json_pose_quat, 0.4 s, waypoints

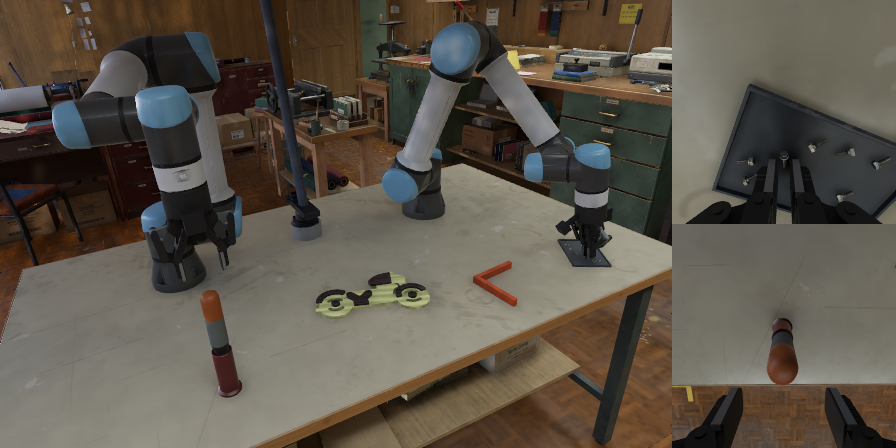R 552 -388 1051, 0 1 -100, 0 100 1, 62. L 567 609 790, 3 16 -99, -98 18 0, 9. Camera 1285 -443 1445, -83 35 -44, 42 90 -7
{"right": {"position": [0.552, -0.388, 1.051], "rotation": [0.002, 0.000, 1.000, 0.005], "gripper": 0.062}, "left": {"position": [0.567, 0.609, 0.790], "rotation": [0.060, -0.640, 0.764, 0.052], "gripper": 0.009}}

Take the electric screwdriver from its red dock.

{"right": {"position": [0.553, -0.389, 1.035], "gripper": 0.054}, "left": {"rotation": [0.060, -0.637, 0.767, 0.051], "gripper": 0.000}}
